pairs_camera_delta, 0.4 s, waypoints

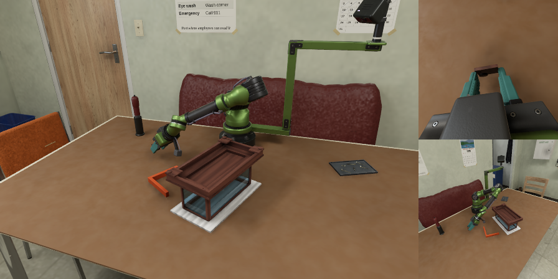R -221 35 1272, -49 44 75, 69 -34 64, 38. Camera 625, -3 -90 -43

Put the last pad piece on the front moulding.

position x=+39 y=-68 z=-139 rotation rx=-16.9 ry=+0.7 rz=-8.7 grip=-10
